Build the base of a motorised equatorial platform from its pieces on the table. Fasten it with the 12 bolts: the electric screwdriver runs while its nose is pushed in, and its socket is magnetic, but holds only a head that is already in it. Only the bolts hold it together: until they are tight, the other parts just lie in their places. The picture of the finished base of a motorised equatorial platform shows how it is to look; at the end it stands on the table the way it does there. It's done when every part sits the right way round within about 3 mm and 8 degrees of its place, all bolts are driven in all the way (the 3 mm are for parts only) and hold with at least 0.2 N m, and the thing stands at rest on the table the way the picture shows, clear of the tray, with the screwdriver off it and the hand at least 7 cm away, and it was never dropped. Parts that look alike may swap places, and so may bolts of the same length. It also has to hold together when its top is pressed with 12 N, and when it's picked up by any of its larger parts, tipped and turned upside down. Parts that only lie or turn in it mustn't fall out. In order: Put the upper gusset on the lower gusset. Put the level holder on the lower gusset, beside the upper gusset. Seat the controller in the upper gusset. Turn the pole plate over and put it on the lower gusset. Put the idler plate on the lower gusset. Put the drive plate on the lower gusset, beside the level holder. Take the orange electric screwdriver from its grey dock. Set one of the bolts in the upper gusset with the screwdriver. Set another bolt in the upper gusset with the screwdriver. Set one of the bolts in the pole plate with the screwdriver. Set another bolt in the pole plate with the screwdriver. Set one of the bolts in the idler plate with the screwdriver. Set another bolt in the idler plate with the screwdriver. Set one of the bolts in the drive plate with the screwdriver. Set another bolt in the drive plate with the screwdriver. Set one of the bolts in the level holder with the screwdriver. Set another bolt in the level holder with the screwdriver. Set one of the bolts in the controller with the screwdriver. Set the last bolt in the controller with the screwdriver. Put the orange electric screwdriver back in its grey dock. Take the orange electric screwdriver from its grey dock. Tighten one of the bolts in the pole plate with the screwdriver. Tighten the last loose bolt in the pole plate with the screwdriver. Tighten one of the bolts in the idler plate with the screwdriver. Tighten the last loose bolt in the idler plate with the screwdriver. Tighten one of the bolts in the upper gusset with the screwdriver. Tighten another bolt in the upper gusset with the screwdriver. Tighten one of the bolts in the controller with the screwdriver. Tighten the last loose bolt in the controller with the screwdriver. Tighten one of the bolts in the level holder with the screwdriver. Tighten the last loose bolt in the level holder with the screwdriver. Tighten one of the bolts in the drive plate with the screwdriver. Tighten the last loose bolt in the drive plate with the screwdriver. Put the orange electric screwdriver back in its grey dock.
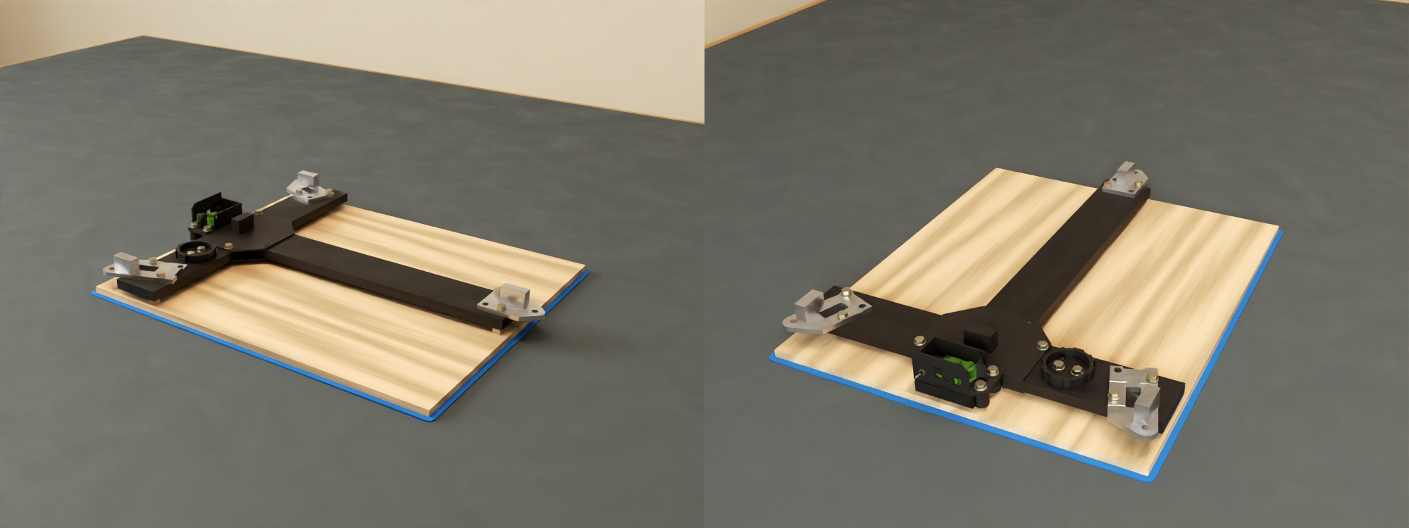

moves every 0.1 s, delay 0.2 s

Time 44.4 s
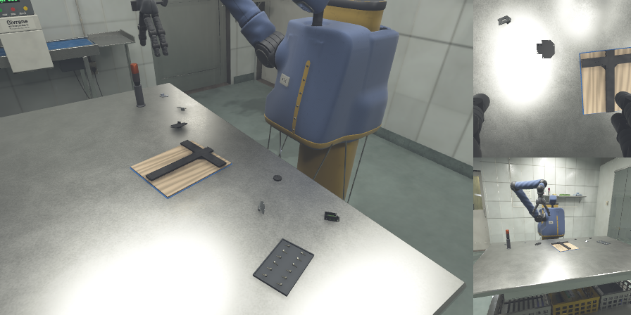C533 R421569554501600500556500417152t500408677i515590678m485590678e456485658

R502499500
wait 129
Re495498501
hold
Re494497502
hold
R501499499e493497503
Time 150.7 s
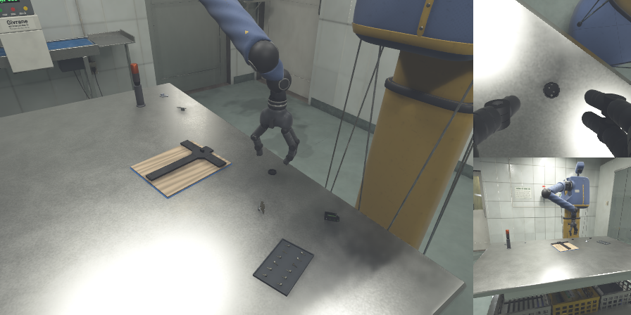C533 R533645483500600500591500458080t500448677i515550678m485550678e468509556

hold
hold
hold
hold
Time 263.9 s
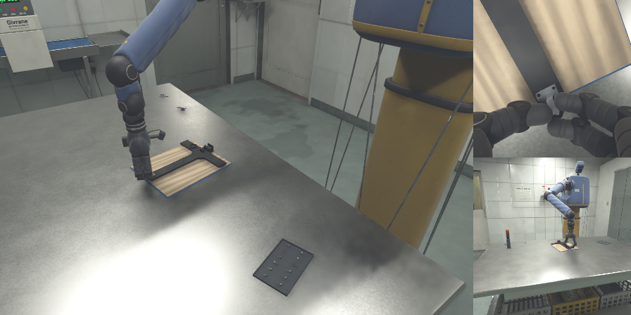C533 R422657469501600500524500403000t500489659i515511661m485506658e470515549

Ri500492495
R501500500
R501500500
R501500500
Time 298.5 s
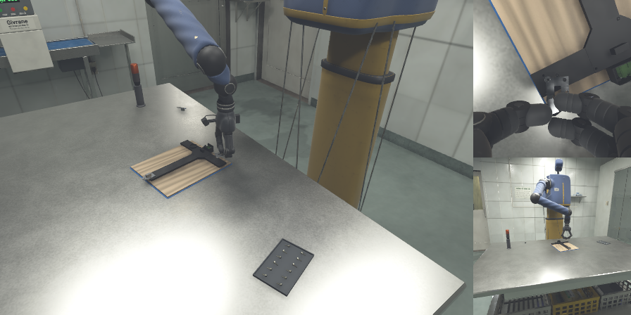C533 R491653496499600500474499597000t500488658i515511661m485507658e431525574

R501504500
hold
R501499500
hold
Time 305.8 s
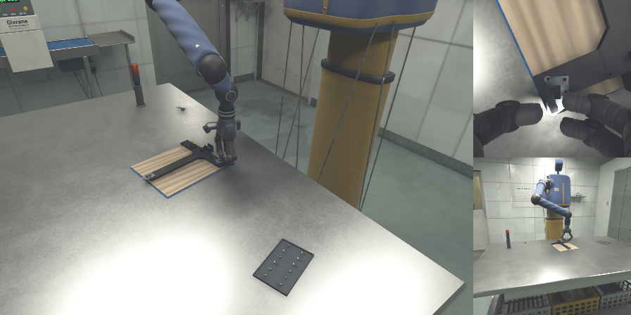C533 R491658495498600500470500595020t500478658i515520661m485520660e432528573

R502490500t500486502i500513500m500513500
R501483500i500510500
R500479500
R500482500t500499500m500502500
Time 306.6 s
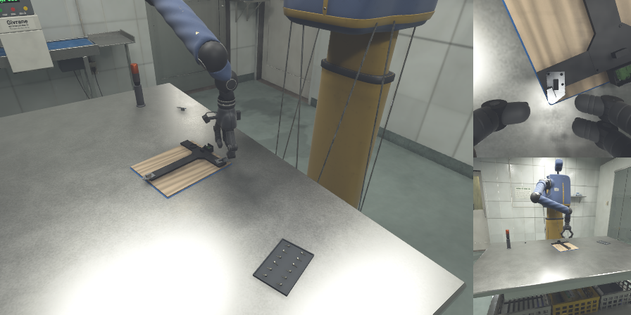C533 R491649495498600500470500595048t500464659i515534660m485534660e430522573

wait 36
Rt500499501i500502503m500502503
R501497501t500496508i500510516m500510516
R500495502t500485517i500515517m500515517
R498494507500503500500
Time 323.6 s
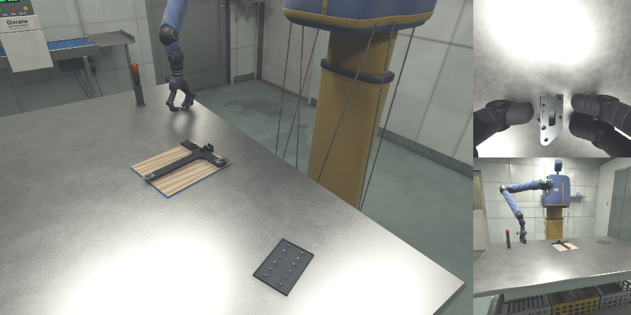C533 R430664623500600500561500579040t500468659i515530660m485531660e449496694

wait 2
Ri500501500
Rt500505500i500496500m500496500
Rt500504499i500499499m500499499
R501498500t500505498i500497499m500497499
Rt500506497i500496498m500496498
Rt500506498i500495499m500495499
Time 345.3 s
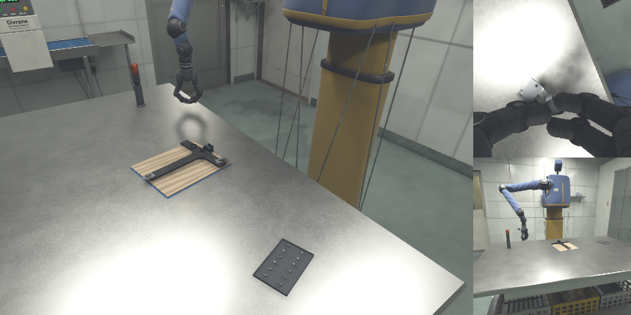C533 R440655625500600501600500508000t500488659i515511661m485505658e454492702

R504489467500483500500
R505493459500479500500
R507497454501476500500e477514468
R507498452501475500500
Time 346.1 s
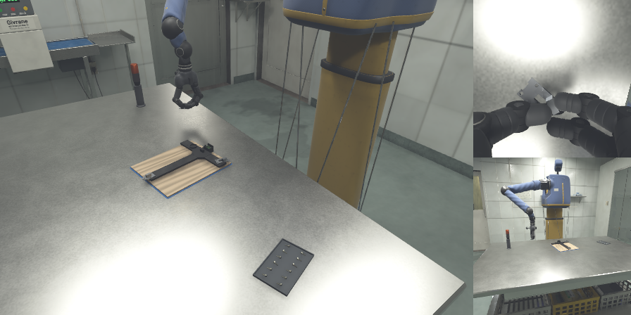C533 R444649593500600501577500564000t500488659i515511661m485505658e442499684

R507497453501475500500
R507497452501475500500
R508499451500474500500
R509499452500474500500e486508453
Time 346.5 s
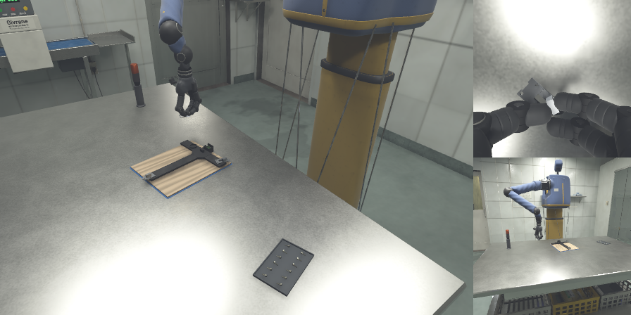C533 R447649570500600501543499590000t500488659i515511661m485505658e430506660

R509498452500475500500
R508499453500476500500
R508502458500477500500
R506504463500480501500
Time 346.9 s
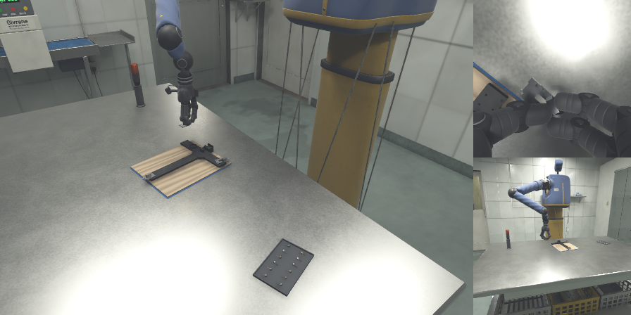C533 R450649548500600501505499600000t500488659i515511661m485505658e425510638

R506507471500485501500e496506468
R504510480500490500500
R503511488499494500500
R502510495
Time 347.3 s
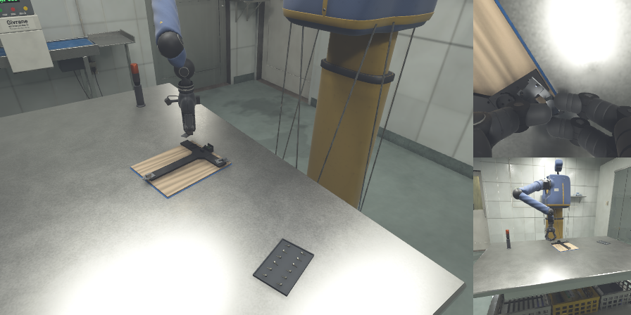C533 R452652536499600501482499598000t500488659i515511661m485505658e423512626

R502506500
R502503501
hold
hold
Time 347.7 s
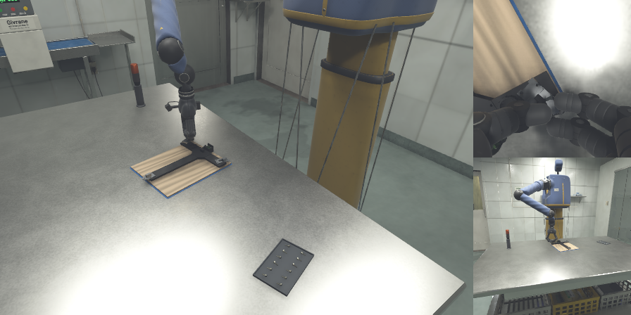C533 R452656534499600501479499598000t500488659i515511661m485505658e423515622

Rt500504498
R501499500500499500500
hold
hold
hold
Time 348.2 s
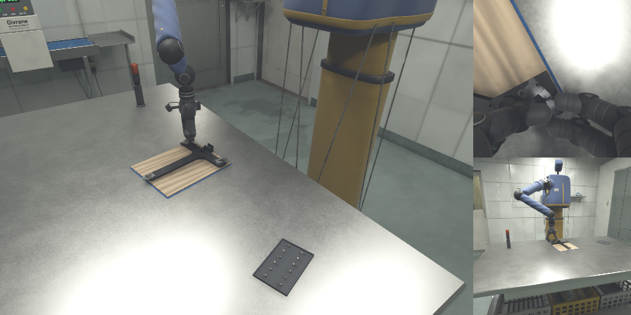C533 R452657534499600500478499598000t500488659i515511661m485505658e423515622

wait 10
R501500500500499501500
R501502500500498502500
R502502500
R502501500
R501501499
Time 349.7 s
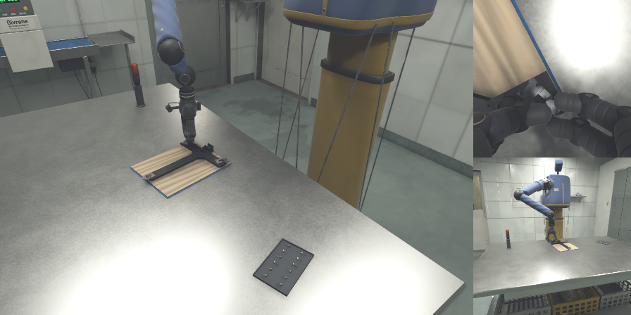C533 R452658534498600500476499597000t500488659i515511661m485505658e423516622

hold
R501500499
R501500500
R501499500
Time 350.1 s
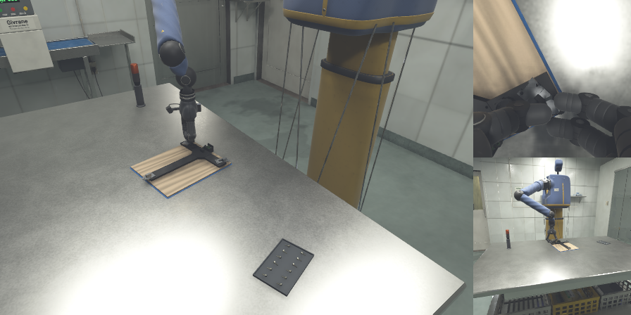C533 R452658534498600500476499597000t500488659i515511661m485505658e424516622

hold
hold
hold
hold
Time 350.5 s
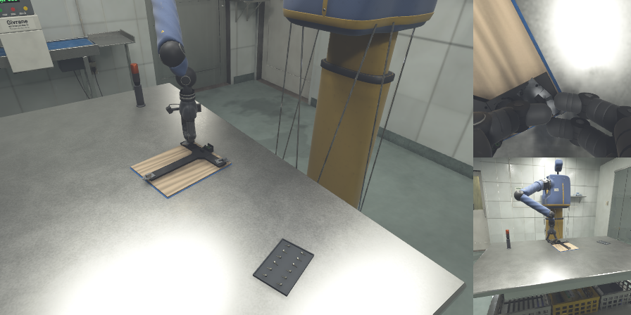C533 R452659534498600500476499597000t500488659i515511661m485505658e424516622

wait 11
Rt500502499i500496498
R501498499t500499500i500499500
Rt500498500i500502500m500502500
Rt500497500i500503500m500503500
R502498500t500496500i500505500m500505500
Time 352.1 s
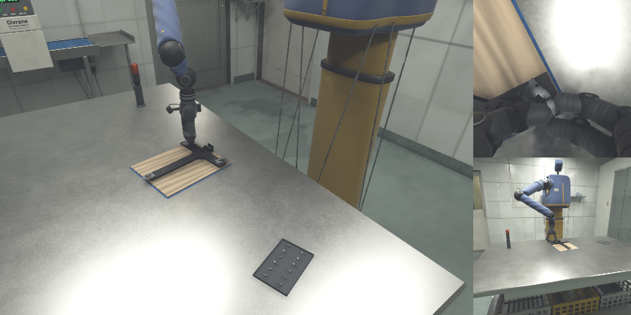C533 R452659534498600500476499597000t500488659i515511661m485505658e424516622

Rt500493500i500507500m500511501
Rt500493499i500507499m500512501
R501499500m500510502
hold
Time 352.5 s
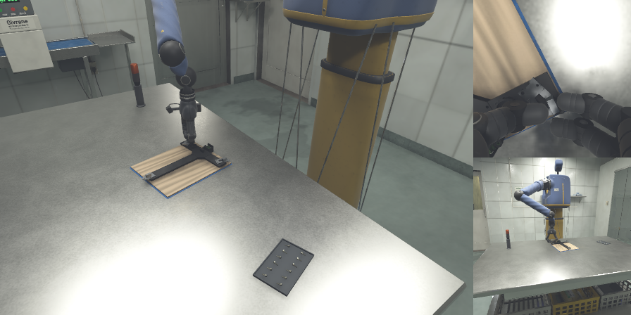C533 R452658534498600500476499597007t500483659i515516661m485510658e423516622

Rt500499500
hold
hold
hold
hold
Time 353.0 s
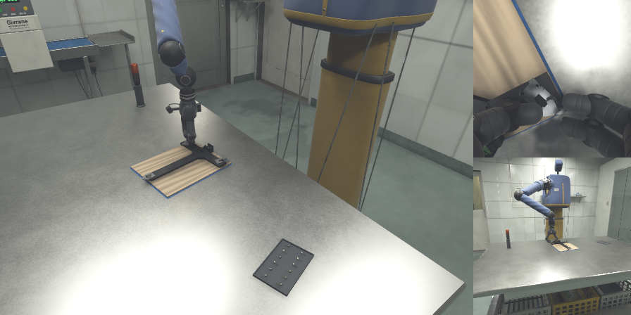C533 R452658534498600500476499597020t500478658i515521660m485520660e424516622

R501498500
R501497500
R501495500t500492500i500508500m500509500
R501492500t500486502i500514500m500515500
R501487500m500513500
R502481500t500492501
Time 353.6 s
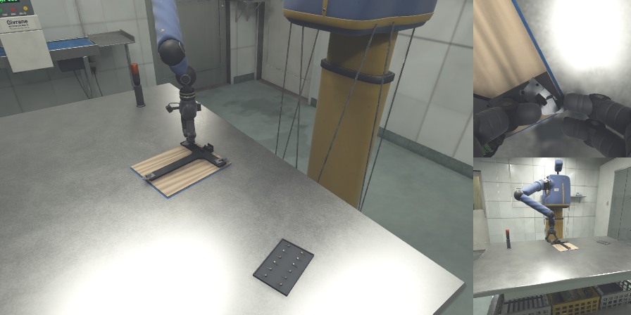C533 R452657534498600500476499597033t500471659i515527660m485527660e423515622

R502480500
R502483500500500500500
R502490500t500500499
R501495500
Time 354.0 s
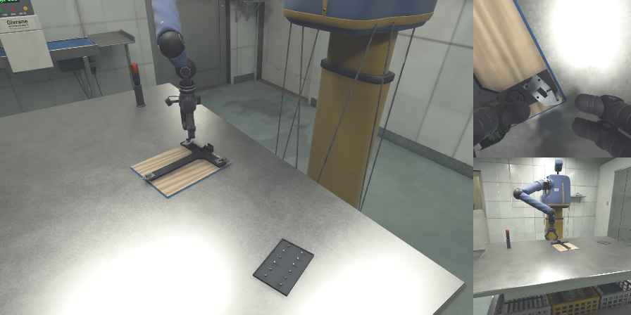C533 R452649534498600500477500597049t500463660i515535660m485534660e422511624

hold
hold
hold
hold
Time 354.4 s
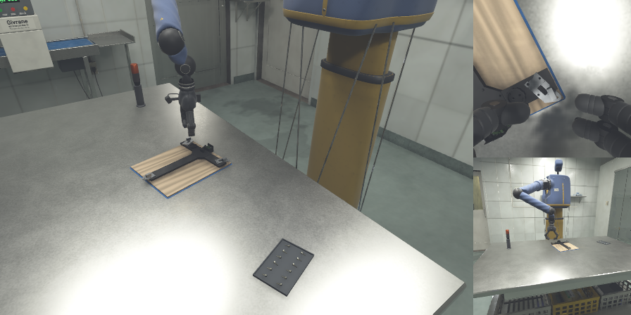C533 R453648534498600500476499597048t500464659i515535660m485534660e422511624

R502499500
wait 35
Rt500499502i500502502m500502502
Rt500492509i500512510m500512510
Rt500474518i500532518m500532518
Rt500457517i500547516m500547516
Rt500456508i500541507m500541507
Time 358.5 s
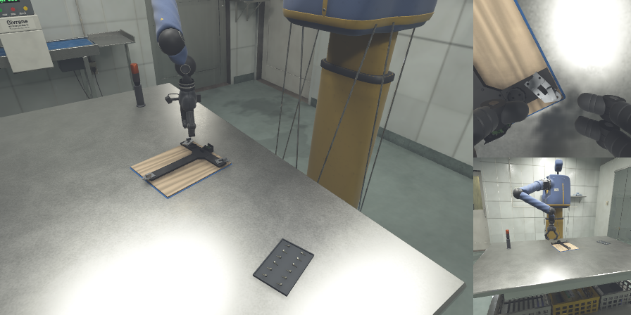C533 R453648534498600500476499597061t500459665i515542667m485542667e422511624

hold
Rt500486497i500509498m500509498
hold
hold
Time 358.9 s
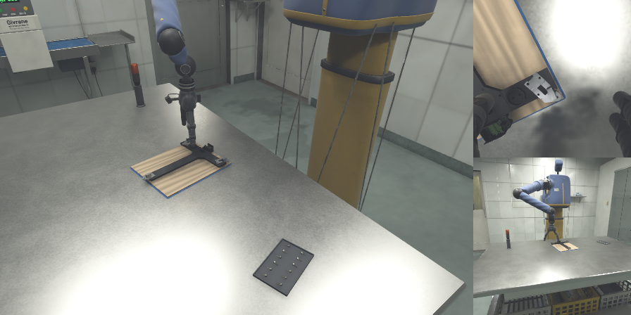C533 R453648534498600500476499597152t500410677i515589678m485589678e422511624

Rt500499500m500501500
hold
hold
hold
hold
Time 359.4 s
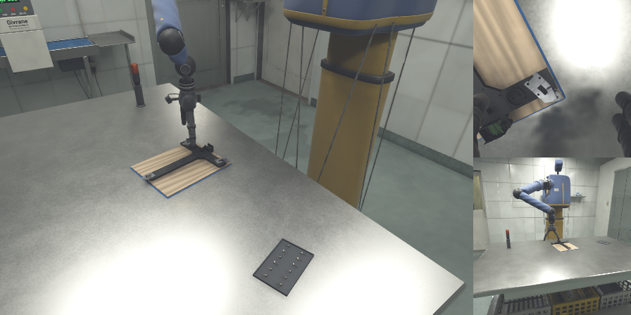C533 R453648534498600500476499597152t500408676i515590678m485591678e422511624

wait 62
Rt500503500i500497500m500497500
R499499501499503500500t500511500i500489500m500489500
R497498504498507501500t500512500i500488500m500488500
R494497510497514503500t500511500i500489500m500489500
R491496515495522504500t500508500i500489500m500489500
R489495521493530504500t500506500i500488500m500489500
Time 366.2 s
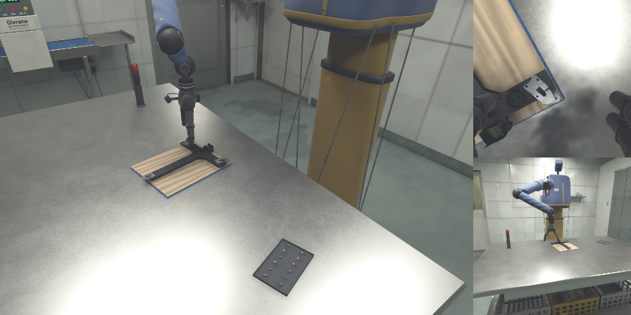C533 R452648535497600499481501598140t500418677i515580678m485581678e422511626

R488494527491536505500t500505500i500489500m500489500e511497550
R489494530489539506500t500506500i500490500m500490500
R489493530488540506500t500507500i500495500m500496500
R490493530487541504500t500508500i500496500m500496500
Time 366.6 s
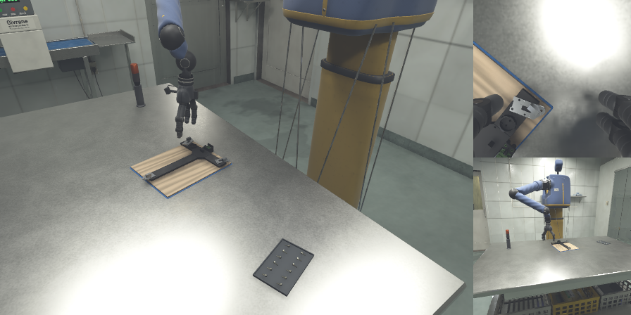C533 R446647544489599492524510596118t500427677i515567678m485568678e426511643

R489494529485541504500t500501500i500499500m500499500
R490494529483539503500t500499500i500496500m500496500e526492555
R490494528482539502500t500503500i500494500m500493500
R490494527480539501500t500507500i500493500m500492500
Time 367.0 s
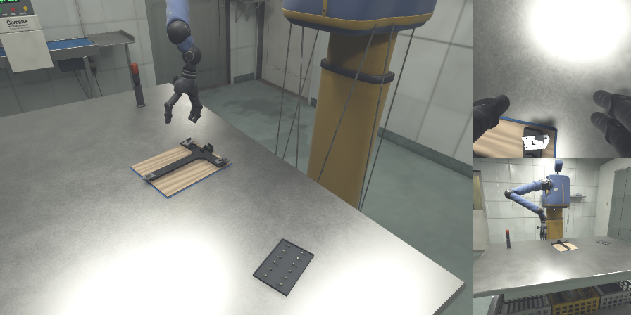C533 R441644557475596485574529560105t500434677i515561678m485562678e435510666

R489495527478538501500t500509500
R489494527477536500500t500502500i500504500m500504500
R490495527476536499500
R489496527474535499500e522490531
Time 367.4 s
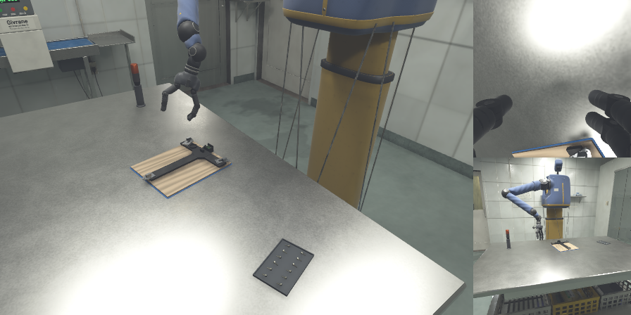C533 R435642569462590477592539498093t500439677i515555678m485555678e446507687

R488496526473534498500
R487495526472533497500
R487495526471532496500
R487495526470531496500
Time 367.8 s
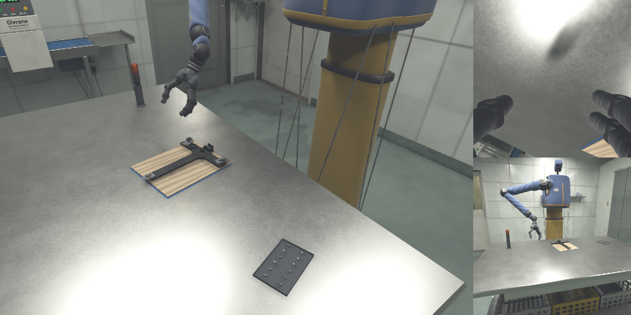C533 R429640582449580468572519433099t500438677i515560678m485560678e457502702

R487494526469530496500
R488495526467529495500
R488495525466528494500
R488494524466526493500
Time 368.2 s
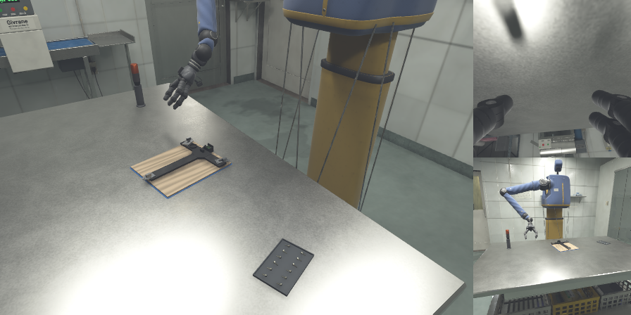C533 R423638592440570462537483409099t500438677i515560678m485560678e462501707

R488494524465524493500e505503503
R488494525464523492500
R487494525464522491500
R487493526463520491500
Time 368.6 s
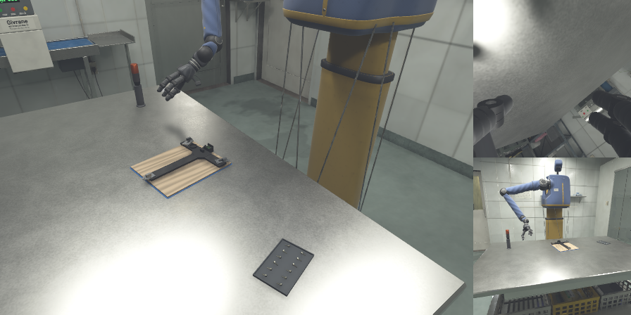C533 R416635605430555455492431428099t500438677i515560678m485560678e466501710

R487493527462519491500
R487493526462517490500
R487493524461515490500e501512497
R487493526460514489500
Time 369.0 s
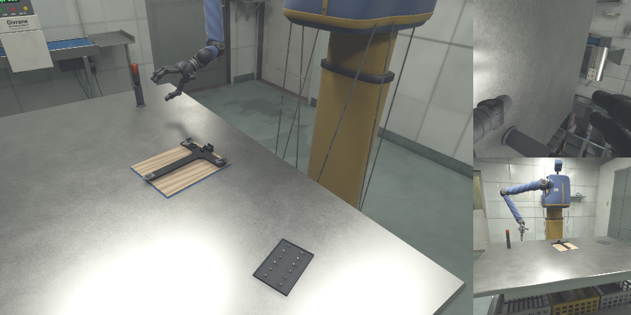C533 R410632615423542451467409475099t500438677i515560678m485560678e468503711

R487492527460513489500
R488492528461511489500
R488493527461509489500
R487494527461507489500
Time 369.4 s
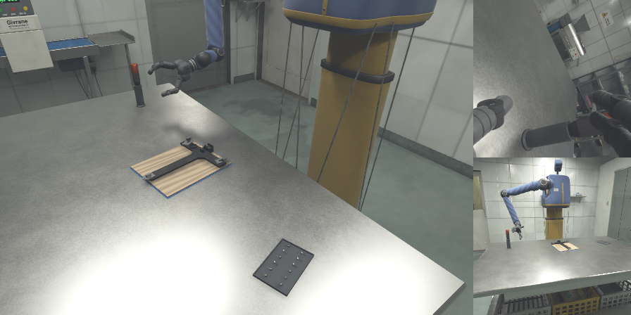C533 R404629627418525448452420537099t500438677i515560678m485560678e469507711

R487495528461506489500e503523493
R489496524465504490500
R491498518471503492500e512524499
R494500514479503494500e517522503
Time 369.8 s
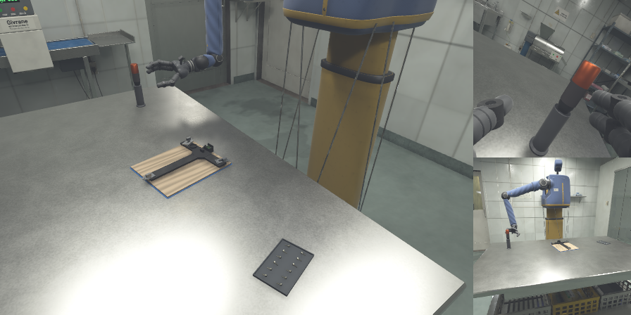C533 R398626640416509447447466578099t500438677i515560678m485560678e471513710

R498500510487502497500
R499498505493501499500e508510501
hold
hold
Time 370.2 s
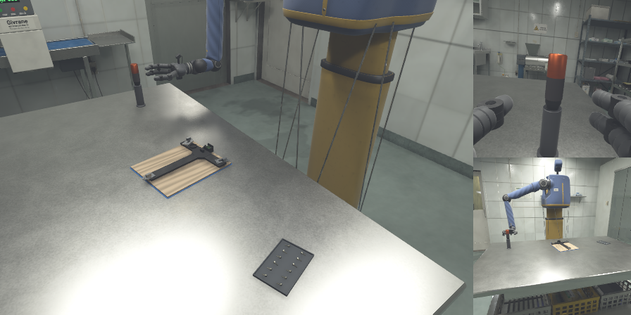C533 R394626647415499447447499585099t500438677i515560678m485560678e477521711

hold
hold
hold
hold
hold
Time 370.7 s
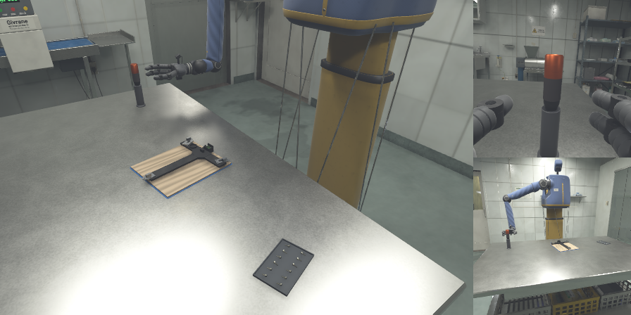C533 R394626647415498448448500585099t500438677i515560678m485560678e477521711

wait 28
Rt500503500i500498500m500498500
R498499498t500512500i500489500m500489500
R494499495i500488500m500488500e503504499
R488499491501500499500i500488500m500488500
R482499489t500504500i500488500m500488500e503505500
R480499488t500510500i500488500m500488500e505508500
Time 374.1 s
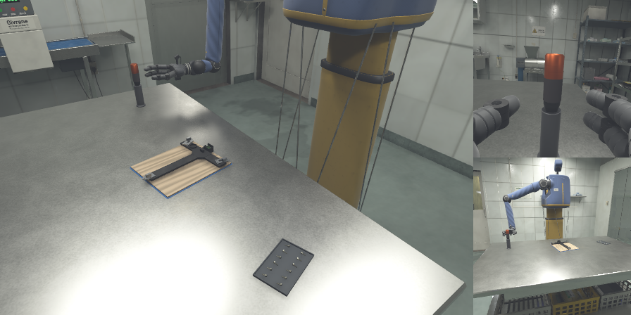C533 R391627645415499448448500585077t500449677i515549678m485549678e477522711

R482499488t500511500i500495500m500495500e505508500
R484498489t500510500i500495500m500495500e505507500
R487498491i500497500m500497500e506507500
R489497492t500503499i500496500m500496500
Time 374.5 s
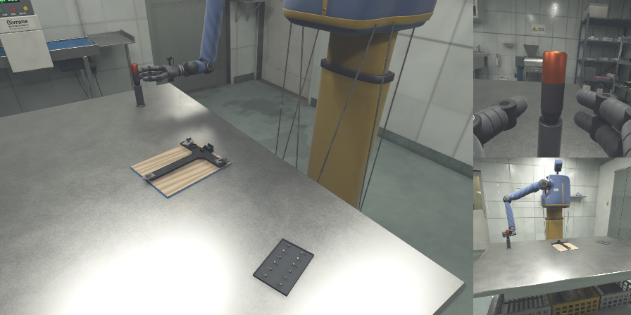C533 R382627640415499448448500585057t500460677i515540678m485540678e479525711

R491498493i500498500m500498500
R492499494
R495499496t500499500
R498498498t500499500
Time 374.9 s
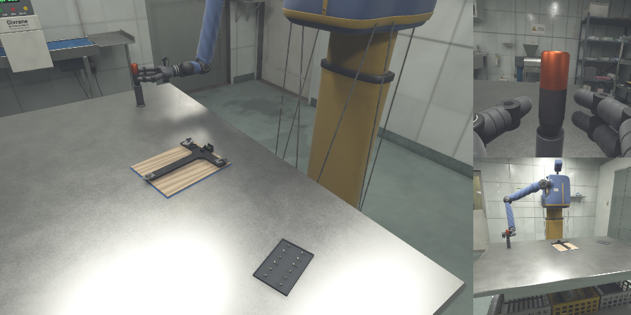C533 R377627637415499448448500585051t500463676i515537678m485537678e480526711

hold
hold
hold
hold
hold
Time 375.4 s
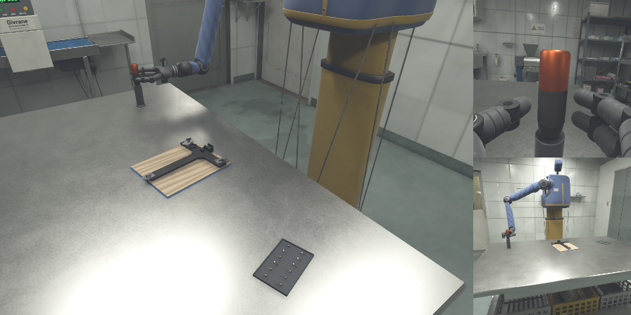C533 R376627636415500448448500585052t500462676i515537678m485537678e479526710

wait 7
R502497499
R502496499i500499500m500499500
Rt500505500i500495500m500494500
hold
Ri500495500m500494500
Rt500504500i500495500m500494500
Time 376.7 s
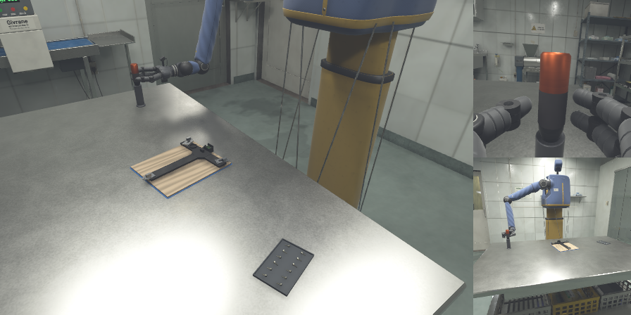C533 R376627636415500448448500585047t500464676i515534678m485534678e479526710

Rt500504500i500495500m500494500
Rt500504500i500495500m500494500
Rt500504500i500495500m500494500
Rt500504500i500495500m500500499
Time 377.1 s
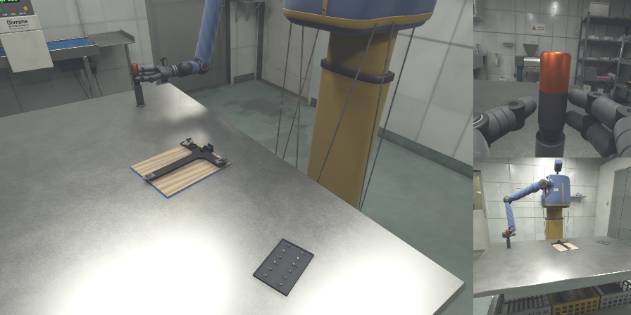C533 R376627636415500448448500585035t500470676i515528678m485527679e479526710

R501498499t500499500i500499500
Rt500507498i500494498m500492498
Rt500515495i500488496m500484496
Rt500521492i500483494m500481494
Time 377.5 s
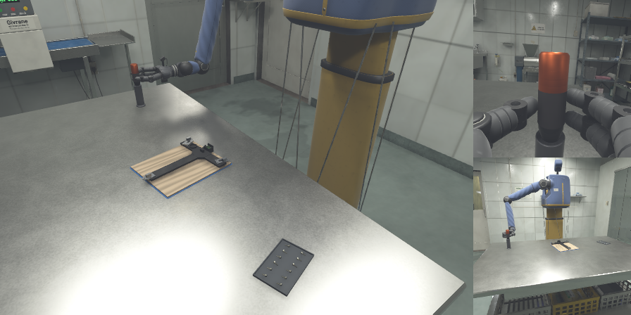C533 R376627636415500448448500585033t500471677i515526679m485527678e479526710

hold
Rt500520493m500482494
hold
hold
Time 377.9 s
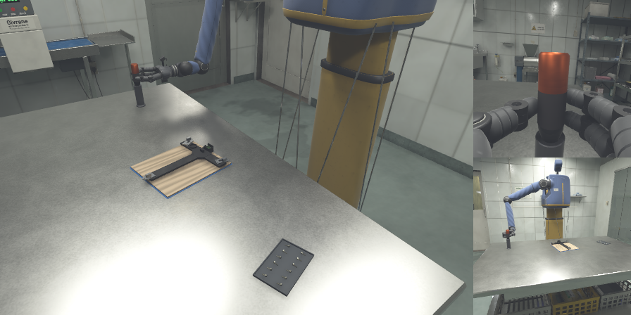C533 R376627636415500448448500585029t500473676i515524678m485525678e479526710

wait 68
R502496500
R502493500
R501487499
R501481500
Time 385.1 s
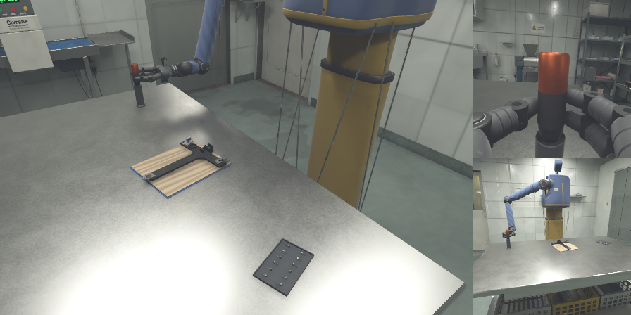C533 R376626636415500448448500585029t500473676i515524678m485525678e479525711

R501474500500500500500
R501469500
R501467499
R501465498
